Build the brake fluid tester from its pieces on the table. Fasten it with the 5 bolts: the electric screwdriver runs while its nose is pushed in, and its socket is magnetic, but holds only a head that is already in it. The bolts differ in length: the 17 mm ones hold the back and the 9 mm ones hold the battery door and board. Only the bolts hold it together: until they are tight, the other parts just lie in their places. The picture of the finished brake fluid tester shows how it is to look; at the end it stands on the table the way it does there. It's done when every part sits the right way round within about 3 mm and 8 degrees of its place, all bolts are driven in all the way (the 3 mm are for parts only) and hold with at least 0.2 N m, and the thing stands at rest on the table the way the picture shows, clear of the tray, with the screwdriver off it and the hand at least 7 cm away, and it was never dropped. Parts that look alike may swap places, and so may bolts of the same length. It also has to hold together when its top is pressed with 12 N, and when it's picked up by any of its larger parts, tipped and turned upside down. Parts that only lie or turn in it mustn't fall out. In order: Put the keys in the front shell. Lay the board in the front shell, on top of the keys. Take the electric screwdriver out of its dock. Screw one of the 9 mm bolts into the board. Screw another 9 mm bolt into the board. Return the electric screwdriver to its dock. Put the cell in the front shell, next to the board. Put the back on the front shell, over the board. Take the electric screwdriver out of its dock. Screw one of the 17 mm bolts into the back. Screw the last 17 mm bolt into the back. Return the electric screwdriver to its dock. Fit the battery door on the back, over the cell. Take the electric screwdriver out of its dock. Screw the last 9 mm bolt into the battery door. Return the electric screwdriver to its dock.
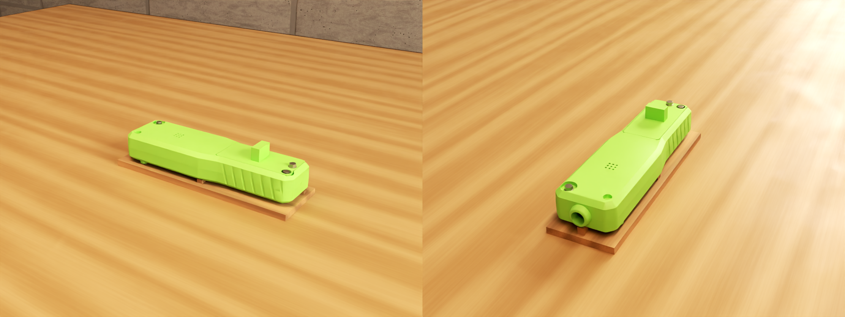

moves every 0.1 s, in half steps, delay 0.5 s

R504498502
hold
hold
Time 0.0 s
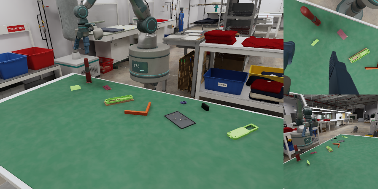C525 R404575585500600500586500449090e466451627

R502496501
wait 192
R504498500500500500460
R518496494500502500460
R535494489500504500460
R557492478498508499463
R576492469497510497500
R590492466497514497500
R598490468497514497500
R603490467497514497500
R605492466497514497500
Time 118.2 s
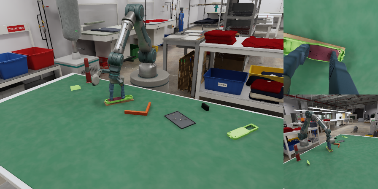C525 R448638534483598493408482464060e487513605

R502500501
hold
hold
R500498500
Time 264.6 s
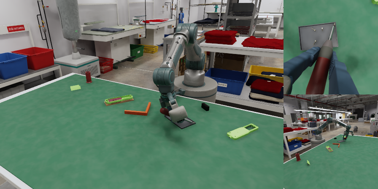C525 R536633461524595519510517402031e560540530

R501500507516510498500
R501500507512508498500
R504500506507504499500
R507496505
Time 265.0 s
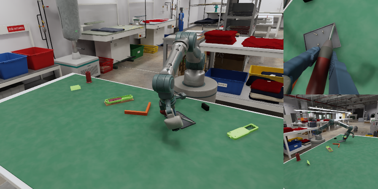C525 R536635462527590534497536407031e558550523

R507498503
R506500502
R505502498494494500500
R507500490486484498500
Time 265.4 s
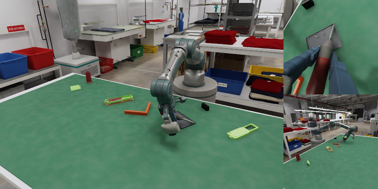C525 R537635463530586541492545411031e556556521

R507498488477480497500
R507496490472480495500
R506496492468484493500
R505494493466484492500
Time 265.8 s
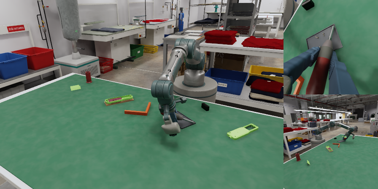C525 R537636463529587540493544410031e557556521

R507494494466484492500
R507494494466484492500
R507494494468484493500
R507494494468486493500
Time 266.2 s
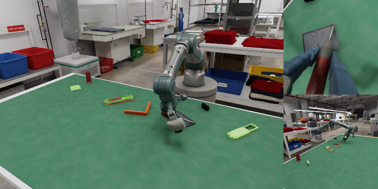C525 R538635460527592528508527404031e559547525

R507494494468486493500
R507494494466486492500
R507492494466486492500
R507492494466486494500
